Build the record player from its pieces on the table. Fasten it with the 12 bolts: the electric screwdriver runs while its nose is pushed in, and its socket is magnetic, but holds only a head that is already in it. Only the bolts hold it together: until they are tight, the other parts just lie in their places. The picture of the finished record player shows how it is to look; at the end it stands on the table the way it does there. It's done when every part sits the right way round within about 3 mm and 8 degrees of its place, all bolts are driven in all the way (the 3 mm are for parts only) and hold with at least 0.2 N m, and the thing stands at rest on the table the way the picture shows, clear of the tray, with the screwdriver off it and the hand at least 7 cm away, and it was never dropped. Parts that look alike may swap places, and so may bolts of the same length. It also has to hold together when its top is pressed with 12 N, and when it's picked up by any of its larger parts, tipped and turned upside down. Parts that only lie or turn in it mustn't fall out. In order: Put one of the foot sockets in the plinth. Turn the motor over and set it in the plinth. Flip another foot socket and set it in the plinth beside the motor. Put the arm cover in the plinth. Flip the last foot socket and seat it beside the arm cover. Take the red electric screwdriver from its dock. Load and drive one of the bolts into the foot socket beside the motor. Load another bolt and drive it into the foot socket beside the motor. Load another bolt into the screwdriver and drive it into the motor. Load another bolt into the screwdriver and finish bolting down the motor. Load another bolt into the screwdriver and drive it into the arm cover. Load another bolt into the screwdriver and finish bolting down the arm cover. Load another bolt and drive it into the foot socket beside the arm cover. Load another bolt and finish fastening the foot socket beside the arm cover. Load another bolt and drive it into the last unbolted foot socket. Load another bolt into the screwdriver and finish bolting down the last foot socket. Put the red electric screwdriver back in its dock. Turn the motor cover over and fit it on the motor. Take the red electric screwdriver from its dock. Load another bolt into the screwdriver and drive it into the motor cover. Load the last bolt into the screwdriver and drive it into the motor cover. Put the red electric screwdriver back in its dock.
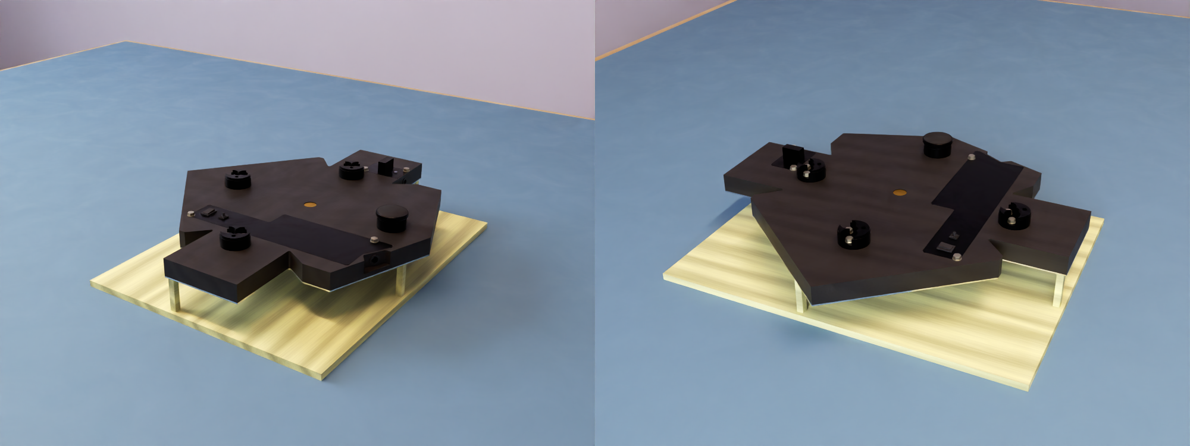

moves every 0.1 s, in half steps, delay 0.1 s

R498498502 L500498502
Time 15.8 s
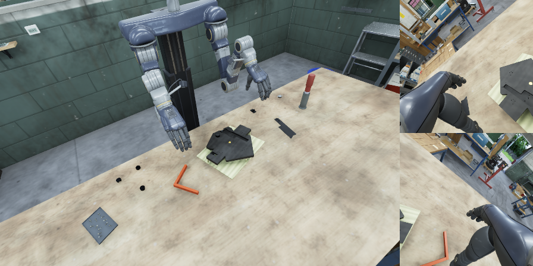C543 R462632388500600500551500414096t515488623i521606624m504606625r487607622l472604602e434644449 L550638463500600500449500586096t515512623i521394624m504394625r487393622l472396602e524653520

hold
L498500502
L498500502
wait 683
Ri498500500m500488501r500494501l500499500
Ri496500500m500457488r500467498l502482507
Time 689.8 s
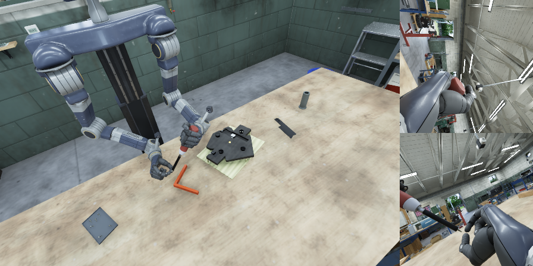C543 R445670371583519448460455420000t518535605i519556607m507544564r490542557l478542552e344644432 L465613378436434460449498586000t536437602i520465572m506466571r491470566l478470563e439645484

R483500525501496510500i500502501r500499506l500499503 L515498518505492491500
R503498536505494518500m500499504 L526506528510486484500m499488487
R530496542506490527500r500501504l501498503 L538516541515478478500
R561496544510486537500m500500505r500500502 L548528554520472471500
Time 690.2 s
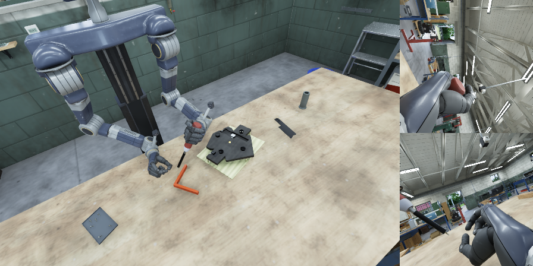C543 R444670378583529452468454417001t518535606i519559608m507543570r490541563l478540556e340643437 L470614382435442452441499581000t536437602i520465572m505467571r491470566l478470563e435644486

R581496543510484541500m500500502r500500502l501499503e530512473 L553534559524468468500l501490484
R589498539510484541500m500501502r500499501 L547538558522468469500
R586502538510484539500 L538542553520470469500
R578504533510484539500 L533542548518472471500
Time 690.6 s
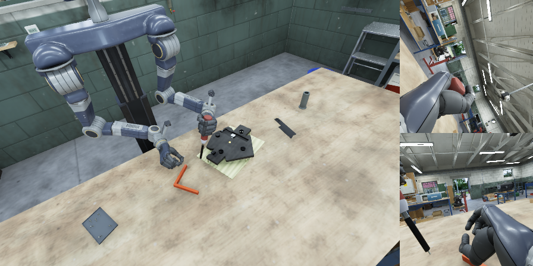C543 R462671387575555464491454412001t518535606i519559608m507543573r490540566l479539559e351646424 L481623394438467428424502565000t536437602i520465572m505466571r491470565l479470563e426641489

R569506530510484537500 L532542542517476475500
R556504526509488531500 L525540533512482482500m500488487
R537498521505492521500 L515536522506490489500l500491484
R518498512504496512500 L506528513503496493500
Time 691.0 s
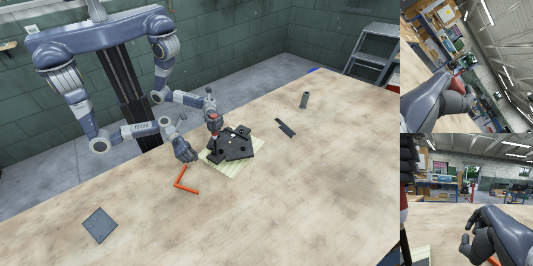C543 R476672393562574474511459409001t518535606i519559608m507543574r490540566l479539559e369644403 L488634401447484416415509552000t536437602i520465572m505466571r491470565l479470563e422640489

R503498504503498504500 L501516504
L498508500502500500500
R498498500
hold
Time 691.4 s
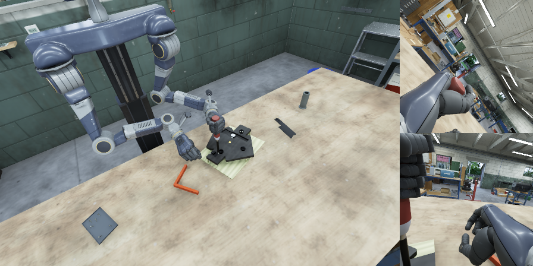C543 R477672394560576476513461409001t518535606i519559608m507543574r490540566l479539559e370644402 L489638402448486416415509551000t536437602i520465572m505466571r491470565l479470563e423640489

hold
hold
hold
Ll500491485
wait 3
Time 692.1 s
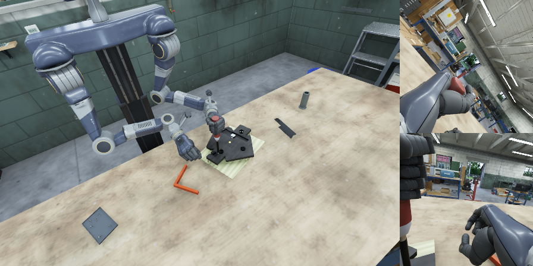C543 R477672394560576476513461409001t518535606i519559608m507543574r490540566l479539559e370644402 L489638402448486416415509551000t536437602i519465572m506466571r491470565l478470563e423640489

hold
hold
hold
Lm501488488
hold
Li501491485
hold
hold
hold
Lm500488487
hold
hold
hold
Lm499488488
hold
hold
Li502491485
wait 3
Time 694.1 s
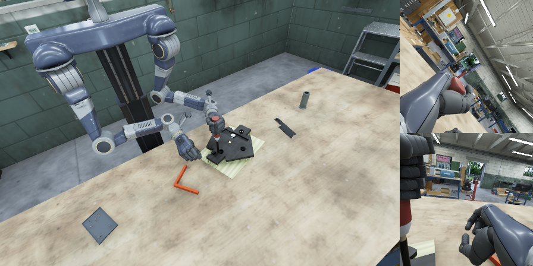C543 R477672394560576476513461409001t518535606i519559608m507543574r490540566l479539559e370644402 L489638402448486416415509551000t536437602i519465572m505466571r491470565l478470563e423640489

Lm500488487
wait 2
L498498498
L496500499
hold
L496500503
L496500503
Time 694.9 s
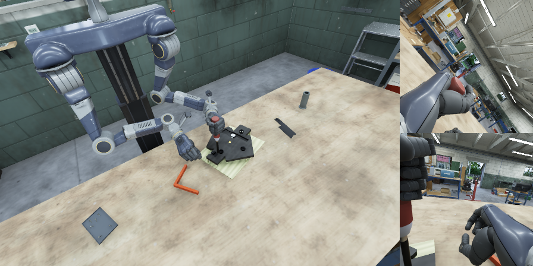C543 R477672394560576476513461409001t518535606i519559608m507543574r490540566l479539559e370644402 L489638402448486416415509551000t536437602i519465572m505466571r491470565l478470563e423640489

hold
L498500500
hold
hold
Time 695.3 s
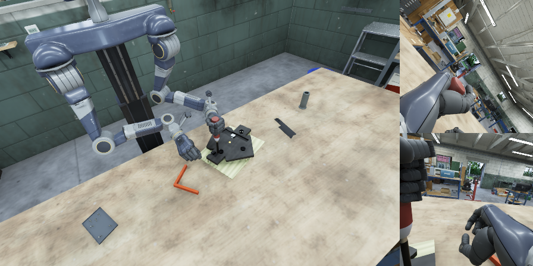C543 R477672394560576476513461409001t518535606i519559608m507543574r490540566l479539559e370644402 L489638402448486416415509551000t536437602i520465572m506466571r491470565l478470563e423640489

Ll500491484
Lm501488487
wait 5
Lm500488488
L494498503
hold
hold
Lm499488488
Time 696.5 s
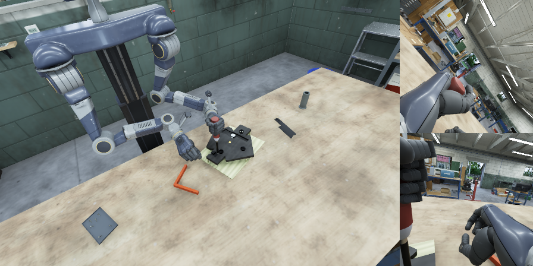C543 R477672394560576476513461409001t518535606i519559608m507543574r490540566l479539559e370644402 L488638402448486416415509551000t536437602i520465572m505466571r491470565l478470563e422640489

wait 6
Lm500488487
hold
hold
L498500502
L498502502
L498502500
L498502500
hold
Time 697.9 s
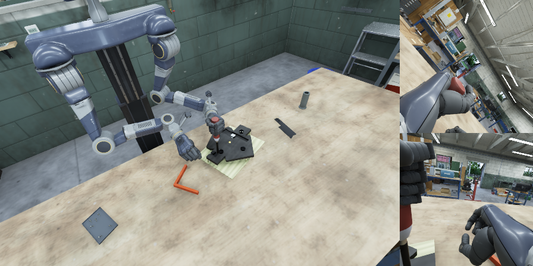C543 R477672394560576476513461409001t518535606i519559608m507543574r490540566l479539559e370644402 L488639402448486416415509551000t536437602i520465572m505466571r491470565l478470563e422640489

hold
L498498500502500498500
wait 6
Lm501488488
hold
hold
L494500501
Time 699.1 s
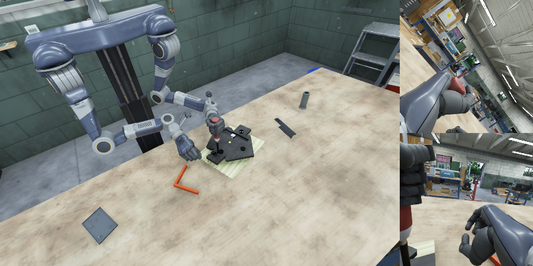C543 R477672394560576476513461409001t518535606i519559608m507543574r490540566l479539559e370644402 L489640402448486416415509551000t536437602i520465572m506466571r491470565l478470563e423640488

hold
L496500501
L498500500m500488487
L498500500500500500500
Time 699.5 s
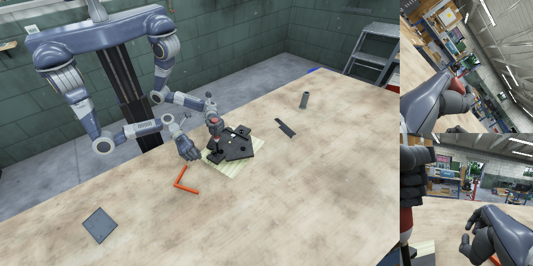C543 R477672394560576476513461409001t518535606i519559608m507543574r490540566l479539559e370644402 L488640402448486416415509551000t536437602i520465572m506466571r491470565l478470563e422640489

L498500500
L498498500500500500500m499488488
L498498500
L500498502
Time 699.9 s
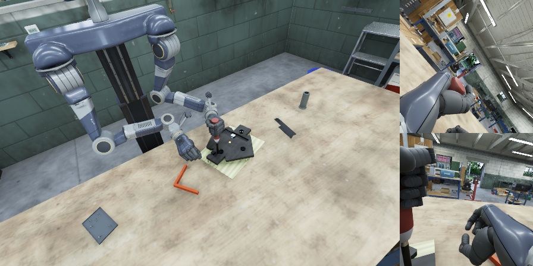C543 R477672394560576476513461409001t518535606i519559608m507543574r490540566l479539559e370644402 L488640402448486416415509551000t536437602i520465572m505466571r491470565l478470563e423640488

L499500504
L497500505
L494498503
L494498501
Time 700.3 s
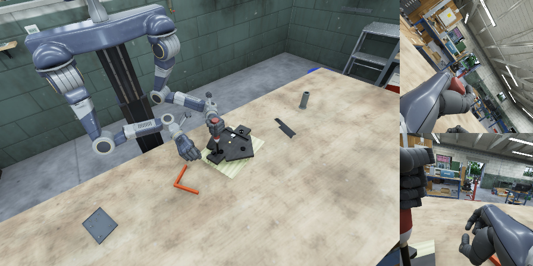C543 R477672394560576476513461409001t518535606i519559608m507543574r490540566l479539559e370644402 L488640403448486416415509551000t536437602i520465572m505466571r491470565l478470563e422640488

L496498499
L499498496
L500496498
L498496502m500488487
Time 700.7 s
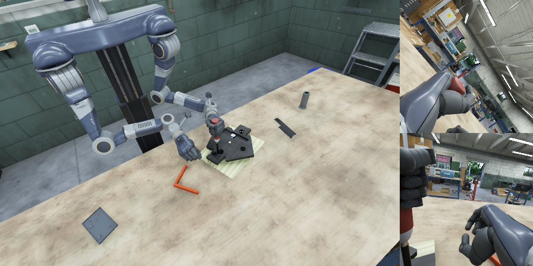C543 R477672394560576476513461409001t518535606i519559608m507543574r490540566l479539559e370644402 L488640402448486416415509551000t536437602i520465572m505466571r491470565l478470563e423640488

hold
hold
hold
hold
